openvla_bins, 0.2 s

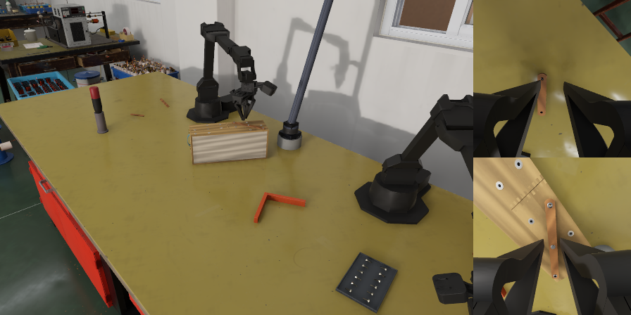R 32 -152 1263, 1 87 49, 41 -44 79, 20. L 470 352 657, -1 87 50, -23 48 -85, 28. Camera 664, 1 -86 -50

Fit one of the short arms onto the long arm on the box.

128 133 131 129 127 129 76 128 131 136 129 129 126 107
